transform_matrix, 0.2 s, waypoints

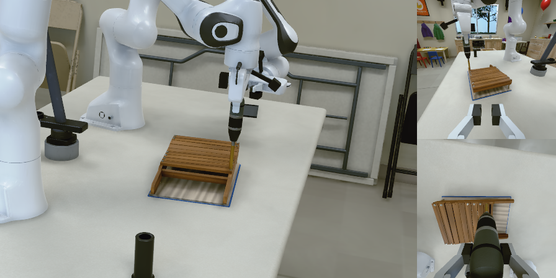R 525 -41 248, 0 0 -100, 11 -99 0, 37. L 488 343 194, -20 -98 -7, -98 20 0, 14. Camera 830 -1692 751, -21 92 -34, 97 25 8
right matrix: 0.994 0.113 0.002 0.525 0.113 -0.994 0.004 -0.041 0.002 -0.004 -1.000 0.248; gripper: 0.037
left matrix: -0.009 -0.979 -0.203 0.488 -0.067 0.203 -0.977 0.343 0.998 0.005 -0.068 0.194; gripper: 0.014

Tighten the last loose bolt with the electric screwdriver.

right matrix: 0.994 0.113 0.003 0.525 0.113 -0.994 0.003 -0.041 0.003 -0.002 -1.000 0.241; gripper: 0.001
left matrix: -0.006 -0.979 -0.204 0.488 -0.069 0.203 -0.977 0.343 0.998 0.008 -0.069 0.194
